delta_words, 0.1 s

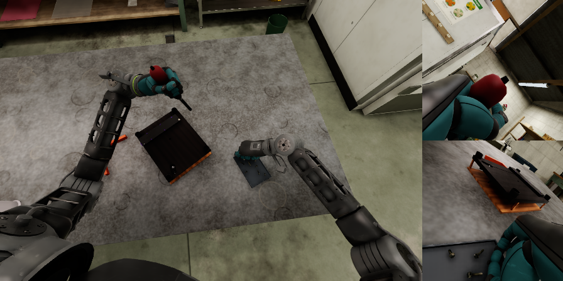R 143 741 208, -6 100 -2, -97 -5 25, 0, tips 18 41 105, 19 54 107, 7 44 66, -10 42 59. L -88 371 263, 57 -17 -81, -75 31 -59, 0, tips 35 -61 104, 20 -35 71, 5 -35 70, -9 -32 64. Base. Camera 738, 0 93 36, 100 0 0

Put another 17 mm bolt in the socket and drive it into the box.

Rt501501500i501498499m500500499r500500501 L right 0 tipaway 0t499498499i501489486m501491488r499490490 B500500500
